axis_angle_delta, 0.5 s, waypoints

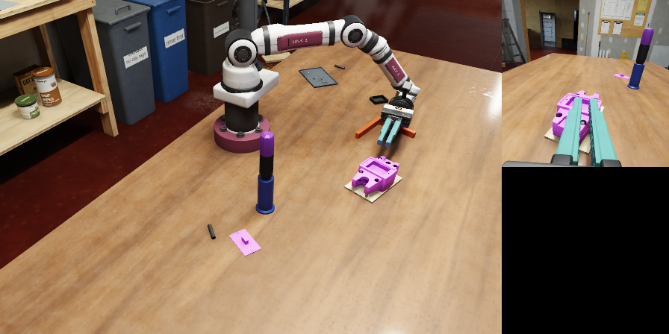R 409 72 852, 6 -99 -14, -100 -6 -1, 10. Camera 630 -968 1528, -42 68 -61, 85 53 0

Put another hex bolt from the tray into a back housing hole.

position: 0.0 0.4 0.8; rotation: -0.87 0.08 -0.49 0.4; gripper: 2.2
